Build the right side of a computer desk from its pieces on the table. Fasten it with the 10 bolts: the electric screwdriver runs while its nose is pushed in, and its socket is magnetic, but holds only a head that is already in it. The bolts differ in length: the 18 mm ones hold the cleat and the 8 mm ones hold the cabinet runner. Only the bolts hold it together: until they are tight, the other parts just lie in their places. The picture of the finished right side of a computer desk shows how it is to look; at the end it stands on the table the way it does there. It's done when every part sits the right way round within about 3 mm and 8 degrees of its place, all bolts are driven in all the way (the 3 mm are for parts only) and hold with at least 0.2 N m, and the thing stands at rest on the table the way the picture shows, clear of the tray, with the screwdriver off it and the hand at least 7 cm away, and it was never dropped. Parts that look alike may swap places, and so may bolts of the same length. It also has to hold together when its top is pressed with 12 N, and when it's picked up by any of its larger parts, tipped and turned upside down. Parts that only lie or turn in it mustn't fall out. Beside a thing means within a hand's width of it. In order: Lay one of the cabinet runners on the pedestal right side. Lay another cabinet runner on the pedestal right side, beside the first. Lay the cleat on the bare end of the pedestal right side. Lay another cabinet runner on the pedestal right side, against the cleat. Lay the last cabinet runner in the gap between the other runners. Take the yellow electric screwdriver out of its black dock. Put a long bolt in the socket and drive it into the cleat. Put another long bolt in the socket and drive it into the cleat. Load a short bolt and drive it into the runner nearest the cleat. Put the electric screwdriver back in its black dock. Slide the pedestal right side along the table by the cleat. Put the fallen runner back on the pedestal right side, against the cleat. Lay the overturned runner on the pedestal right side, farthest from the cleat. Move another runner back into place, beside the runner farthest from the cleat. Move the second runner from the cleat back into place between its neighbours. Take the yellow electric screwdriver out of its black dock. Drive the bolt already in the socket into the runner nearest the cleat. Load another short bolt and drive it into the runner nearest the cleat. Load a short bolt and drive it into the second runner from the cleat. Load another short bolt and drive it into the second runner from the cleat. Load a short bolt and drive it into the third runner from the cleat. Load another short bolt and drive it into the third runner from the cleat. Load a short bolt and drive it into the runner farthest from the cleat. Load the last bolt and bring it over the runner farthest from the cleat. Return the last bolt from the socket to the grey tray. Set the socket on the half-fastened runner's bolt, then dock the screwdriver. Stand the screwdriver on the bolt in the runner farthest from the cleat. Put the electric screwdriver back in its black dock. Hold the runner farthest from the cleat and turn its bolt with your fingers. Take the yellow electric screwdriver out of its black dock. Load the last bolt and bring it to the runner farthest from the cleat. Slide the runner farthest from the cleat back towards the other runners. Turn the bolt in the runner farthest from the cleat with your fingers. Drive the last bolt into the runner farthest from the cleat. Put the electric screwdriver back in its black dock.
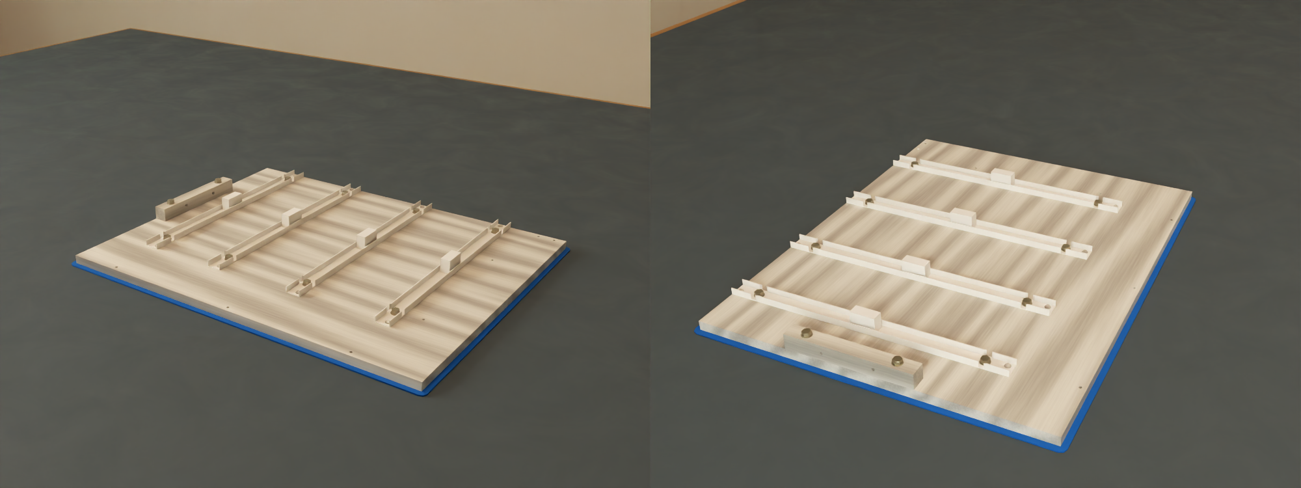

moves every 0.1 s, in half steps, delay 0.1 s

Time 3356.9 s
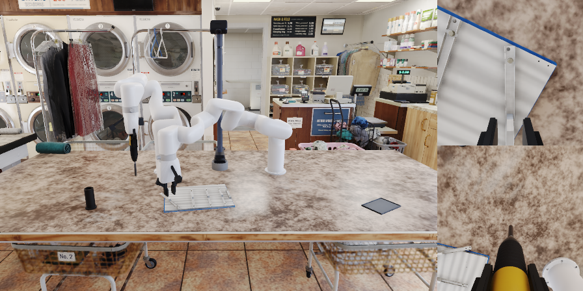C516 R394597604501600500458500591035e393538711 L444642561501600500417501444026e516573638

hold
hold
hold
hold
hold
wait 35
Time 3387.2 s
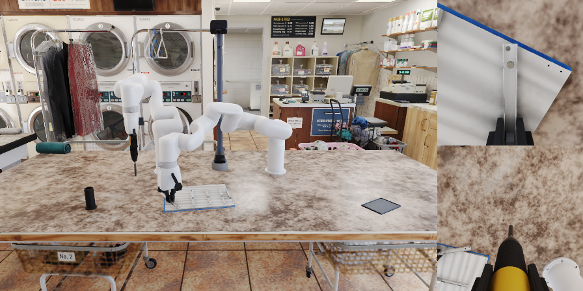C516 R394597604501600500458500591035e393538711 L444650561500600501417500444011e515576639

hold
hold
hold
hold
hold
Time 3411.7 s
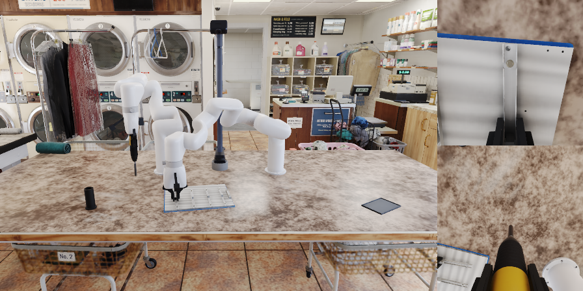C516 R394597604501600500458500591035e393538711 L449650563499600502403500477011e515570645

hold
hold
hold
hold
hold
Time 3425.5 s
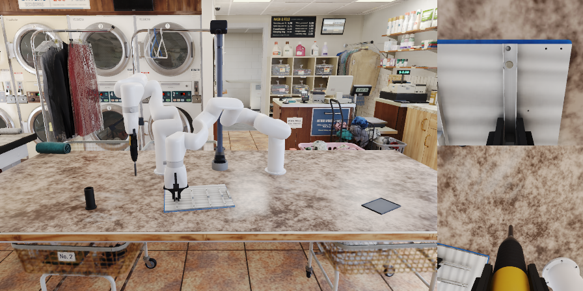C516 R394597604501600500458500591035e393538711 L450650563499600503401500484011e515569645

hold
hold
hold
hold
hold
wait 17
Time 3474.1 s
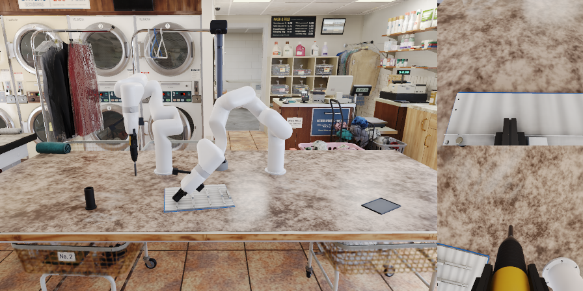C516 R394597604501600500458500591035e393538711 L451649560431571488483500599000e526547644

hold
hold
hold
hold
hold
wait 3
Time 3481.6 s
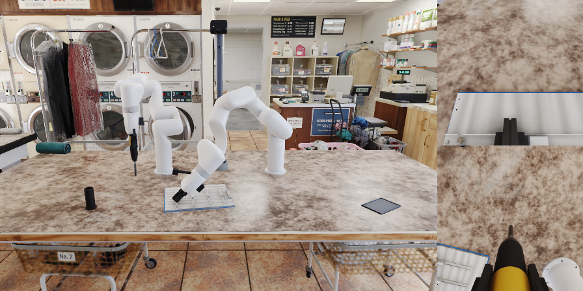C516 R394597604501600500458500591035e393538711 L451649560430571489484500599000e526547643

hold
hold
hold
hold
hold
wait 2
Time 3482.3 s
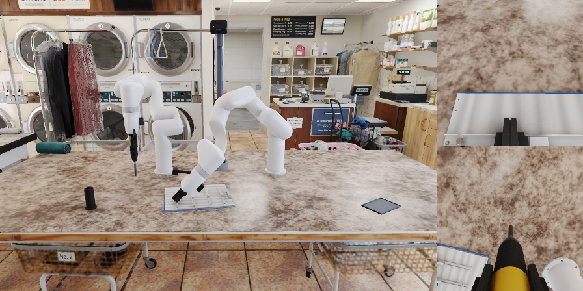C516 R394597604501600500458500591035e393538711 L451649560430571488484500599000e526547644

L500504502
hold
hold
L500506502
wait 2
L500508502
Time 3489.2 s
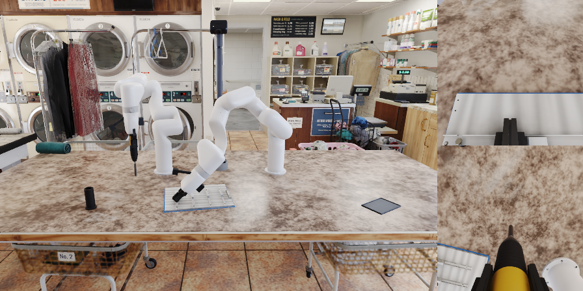C516 R394597604501600500458500591035e393538711 L451649560430571488484500599000e526547644

hold
hold
hold
hold
hold
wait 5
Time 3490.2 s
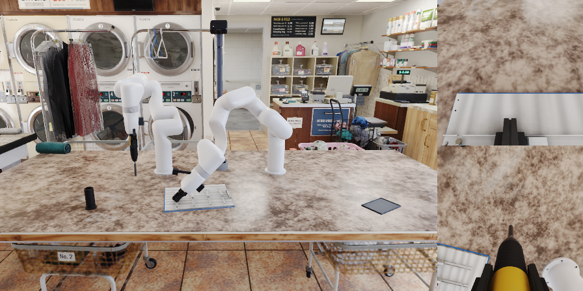C516 R394597604501600500458500591035e393538711 L451649560430571488484500599000e526547644

hold
hold
hold
hold
hold
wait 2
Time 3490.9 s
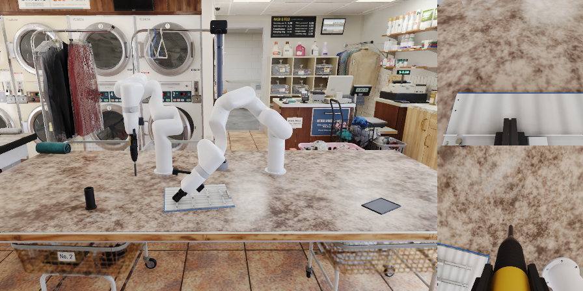C516 R394597604501600500458500591035e393538711 L451649560430571489484500599000e526547644

hold
hold
hold
hold
hold
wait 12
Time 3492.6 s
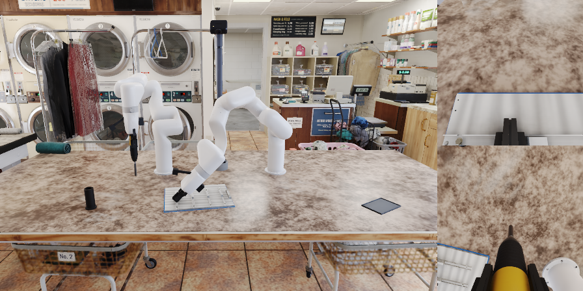C516 R394597604501600500458500591035e393538711 L451649560430571488484500599000e526547644

hold
hold
hold
hold
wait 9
R511496497500498502500
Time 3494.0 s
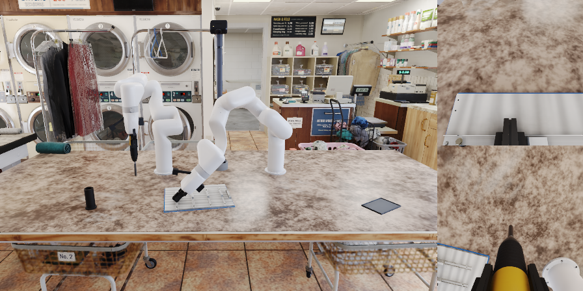C516 R394597604501600500458500591035e393538711 L451649560430571488484500599000e526547644

R529494491500492500500
R547492485502486500500e485490480
R563492481500482500500
R563494481500482500500
R551496484500486498500
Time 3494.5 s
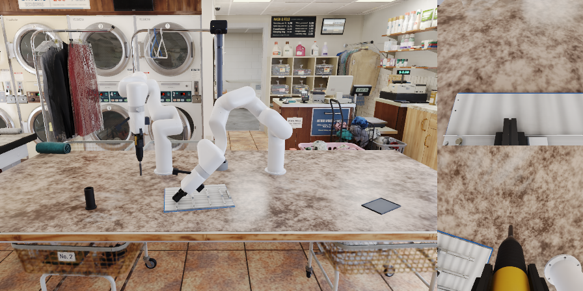C516 R403595601500600500450500586035e390536707 L451649560430571488484500599000e526547644

R540496487500488500500
R538498489500488500500
R545498487498488500500e490490475
R563500479499482498500
R581502475500478498500
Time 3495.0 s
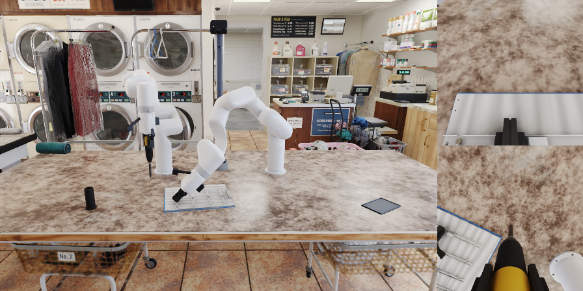C516 R416595597500600500439500580035e389532700 L451649560430571489484500599000e526547644

R589506473500474500500
R585508474498476500500e508470442
R578510476499478498500
R565510479499482498500
R547508485500486500500
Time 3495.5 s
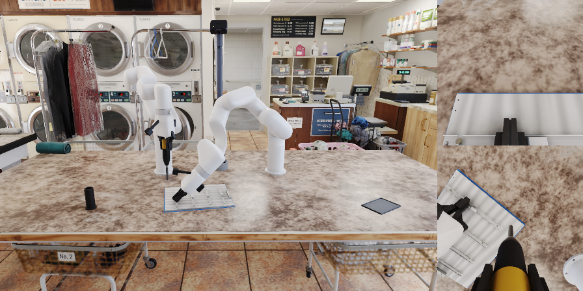C516 R439597590501600500423501564035e391524685 L451649560430571488484500599000e526547644

R532512489500492500500
R520522493500494500500
R511530497
R504528499
R500518500499500498500
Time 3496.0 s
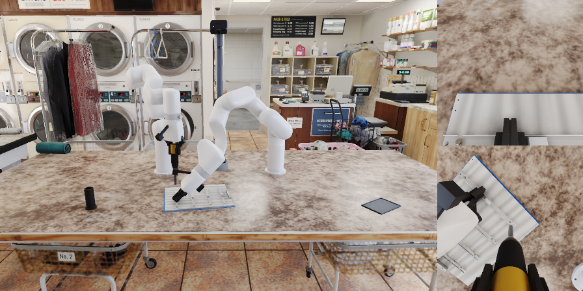C516 R447603587501600501418500557035e395520679 L451649560430571488484500599000e526547644

R498510500
hold
hold
hold
hold
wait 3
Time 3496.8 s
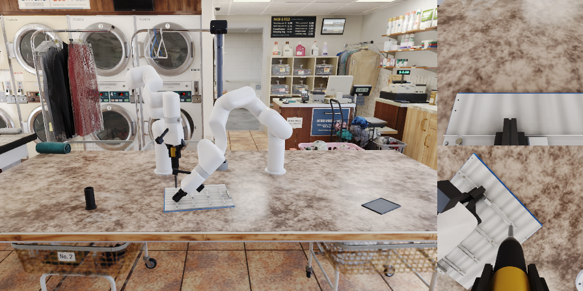C516 R447606587502600500418501557035e395520678 L451649560430571488484500599000e526547644

hold
hold
hold
hold
hold
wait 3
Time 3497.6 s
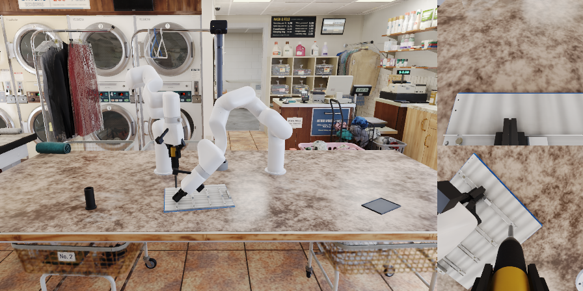C516 R447606587502600500418501557035e395520678 L451649560430570488484500599000e526547644

hold
hold
hold
hold
hold
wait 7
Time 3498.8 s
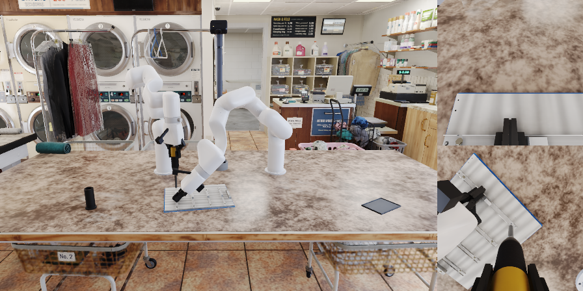C516 R447606587502600500418501557035e395520678 L451649560430571488484500599000e526547644

hold
hold
hold
hold
hold
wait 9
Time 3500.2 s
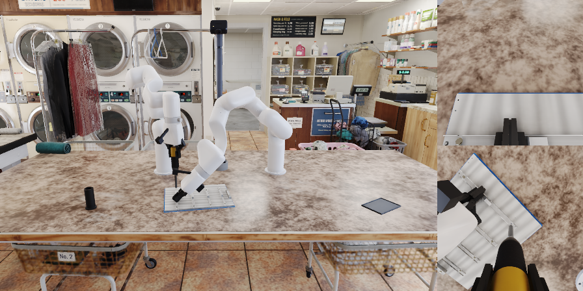C516 R447606587502600500418501557035e395520678 L451649560430571488484500599000e526547644

hold
hold
hold
hold
hold
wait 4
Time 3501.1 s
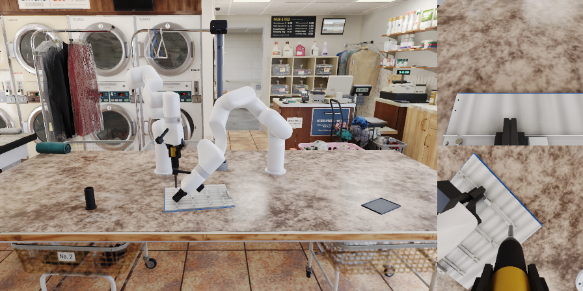C516 R447606587502600500418501557035e395520678 L451649560430571488484500599000e526547644

hold
hold
hold
hold
hold
hold
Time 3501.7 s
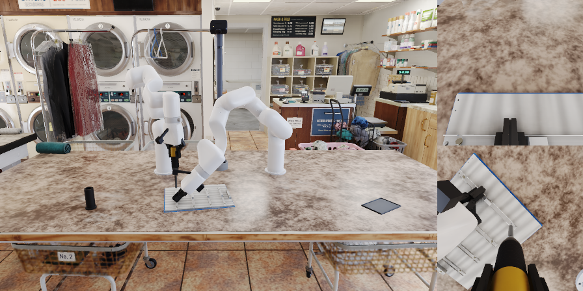C516 R447606587502600500418501557035e395520678 L451649560430571488484500599000e526547644

hold
hold
hold
hold
hold
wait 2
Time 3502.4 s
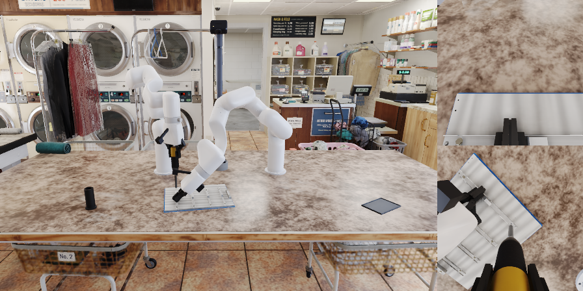C516 R447606587502600500418501557035e395520678 L451649560430571488484500599000e526547644

hold
hold
hold
hold
hold
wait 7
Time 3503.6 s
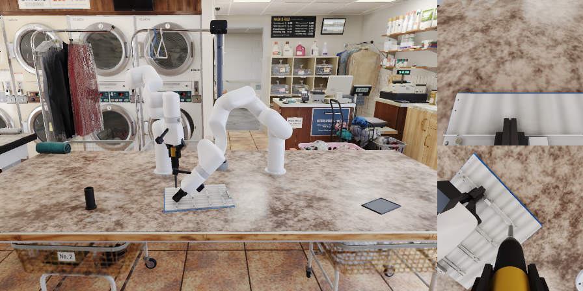C516 R447606587502600500418501557035e395520678 L451649560430571488484500599000e526547644

hold
hold
hold
hold
hold
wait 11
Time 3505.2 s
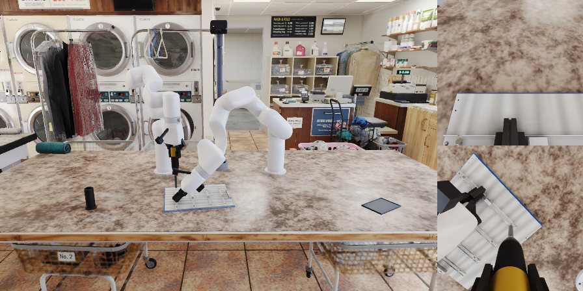C516 R447606587502600500418501557035e395520678 L451649560430570488484500599000e526547644

hold
hold
hold
hold
hold
hold
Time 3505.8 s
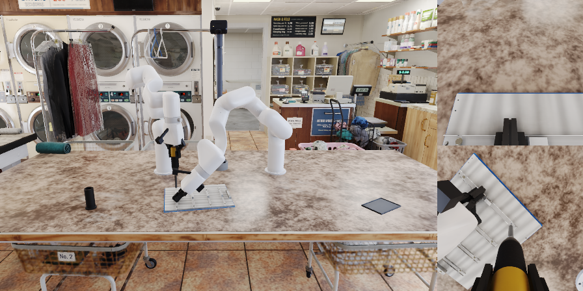C516 R447606587502600500418501557035e395520678 L451649560430571488484500599000e526547644

hold
hold
hold
hold
hold
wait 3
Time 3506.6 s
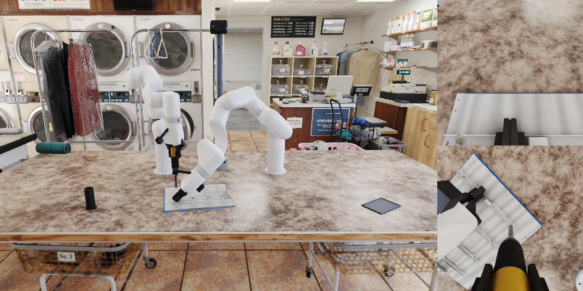C516 R447606587502600500418501557035e395520678 L451649560430571489484500599000e526547644

hold
hold
hold
hold
hold
hold
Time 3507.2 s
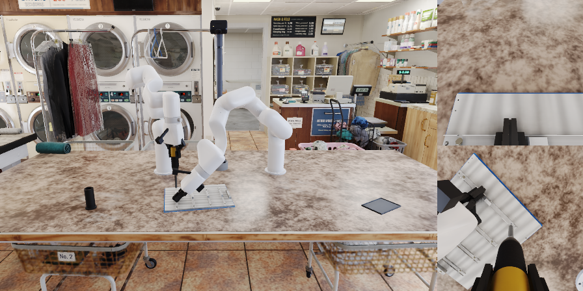C516 R447606587502600500418501557035e395520678 L451649560430571488484500599000e526547644

hold
hold
hold
hold
hold
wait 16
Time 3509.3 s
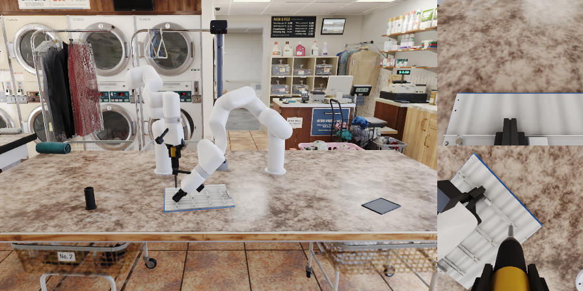C516 R447606587502600500418501557035e395520678 L451649560430571488484500599000e526547644

hold
hold
hold
hold
hold
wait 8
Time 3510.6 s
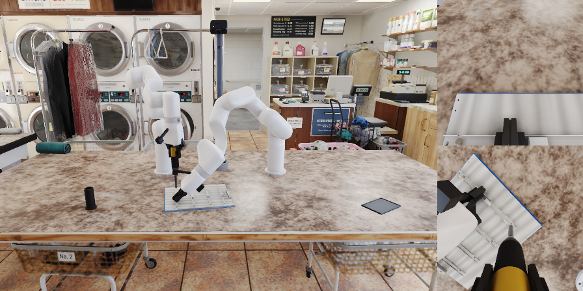C516 R447606587502600500418501557035e395520678 L451649560430570488484500599000e526547644

hold
hold
hold
hold
hold
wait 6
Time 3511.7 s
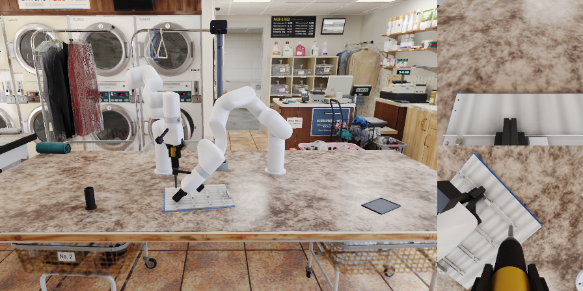C516 R447606587502600500418501557035e395520678 L451649560430571488484500599000e526547644

hold
hold
hold
hold
hold
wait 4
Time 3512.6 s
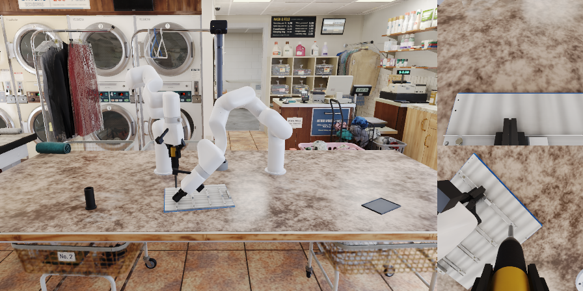C516 R447606587502600500418501557035e395520678 L451649560430571488484500599000e526547644

hold
hold
hold
hold
hold
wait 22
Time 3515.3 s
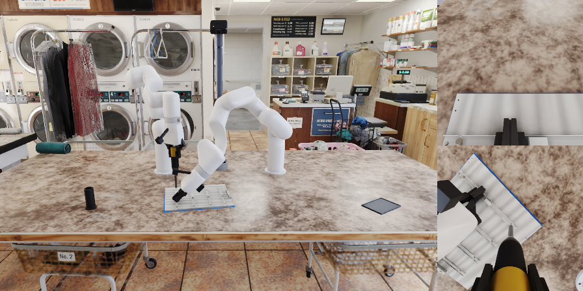C516 R447606587502600500418501557035e395520678 L451649560430571488484500599000e526547644

hold
hold
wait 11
R500502500
R498506500
R498510501
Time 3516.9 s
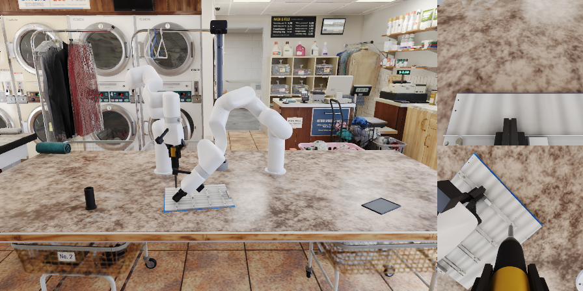C516 R447606587502600500418501557035e395520678 L451649560430571488484500599000e526547644

R500508500 L501506502
R500508500
R500506500
R500506500
R500504500
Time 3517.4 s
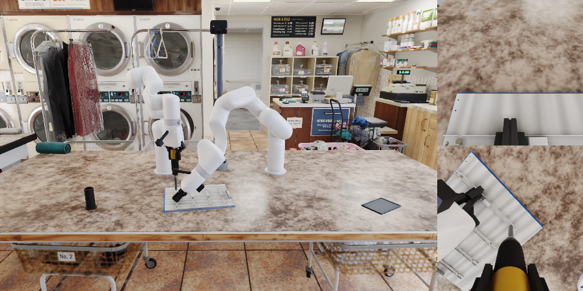C516 R447609587502600500418501557035e396520678 L451649560430571488484500599000e526547644

R500504500
R500502500
R500502500
hold
R500498500
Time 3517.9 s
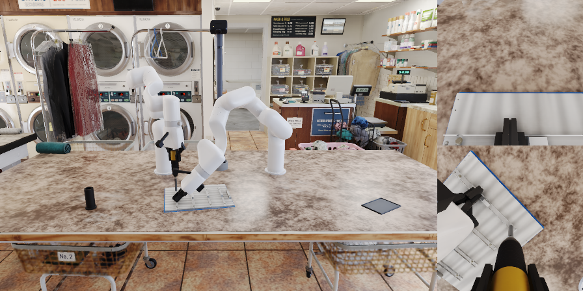C516 R447610587502600500418501557035e396520678 L451649560430571488484500599000e526547644

hold
hold
hold
hold
hold
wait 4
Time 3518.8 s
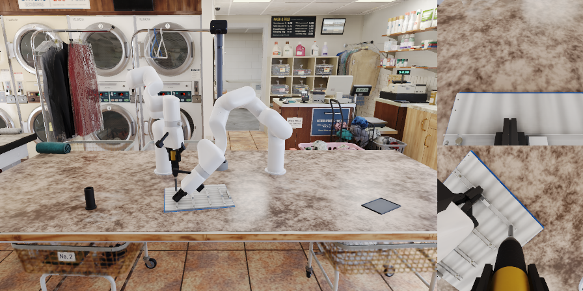C516 R447610587502600500418501557035e396520678 L451649560430570488484500599000e526547644

L500506500
hold
hold
hold
hold
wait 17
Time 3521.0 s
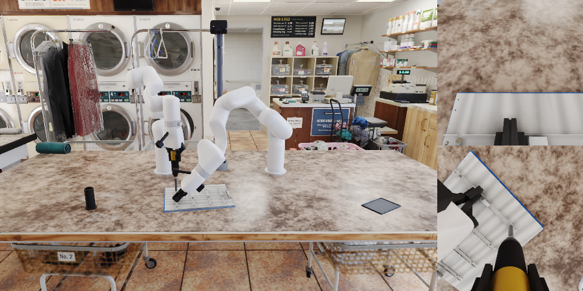C516 R447610587502600500418501557035e396520678 L451649560430571489484500599000e526547644

hold
hold
hold
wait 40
R500500500
R500502498
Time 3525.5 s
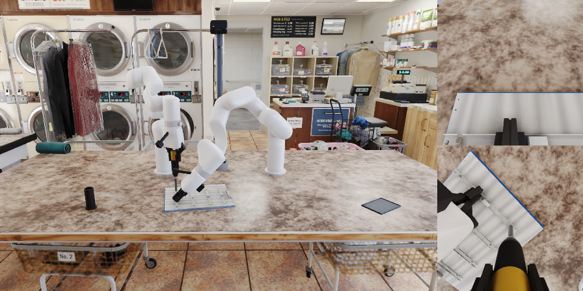C516 R447610587502600500418501557035e396520678 L451649560430571489484500599000e526547644

hold
hold
hold
R501498502
R501498504
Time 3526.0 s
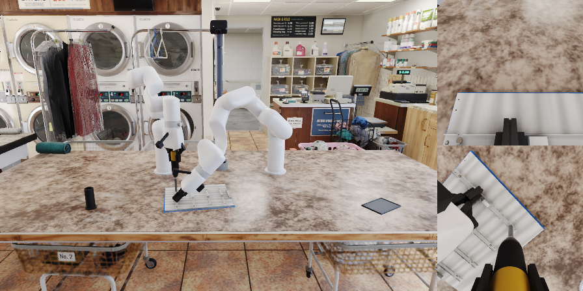C516 R447611587502600500418501557035e397519677 L451649560430571489484500599000e526547644

hold
R498498501
R496500499e495502497
R499500498
hold
